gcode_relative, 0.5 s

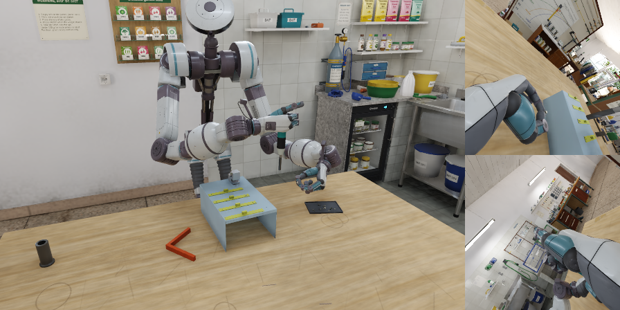R 655 175 427, -51 86 1, 86 51 0, 0, tips 86 117 98, 31 53 87, 7 53 87. L 712 182 134, -12 -96 -24, -96 5 29, 0, tips 25 -50 133, 28 -65 135, 9 -55 81. Base. Camera 1755 -470 752, -88 30 -37, 33 94 -1

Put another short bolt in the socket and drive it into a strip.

T1 G91 G1 X16.0 Y28.0 Z-10.6 A-0.1 B0.1 C2.0 S0.0
T2 G91 G1 X4.3 Y-35.1 Z13.3 A-14.0 B-4.0 C-7.2 S0.0
T2 M100 (thumb) -1.2 0.0 0.1
